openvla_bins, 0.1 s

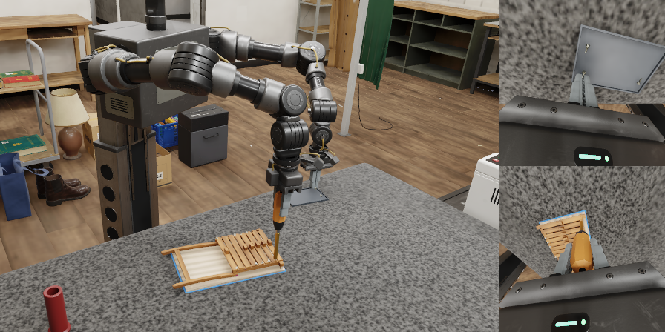R 81 110 1206, -8 90 43, 36 43 -83, 31. L 239 69 1704, -5 90 44, -93 12 -35, 2. Base. Camera 829, 5 -90 -44

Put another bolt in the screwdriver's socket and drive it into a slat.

128 128 128 128 128 128 0 125 123 119 122 133 129 8 128 128 128
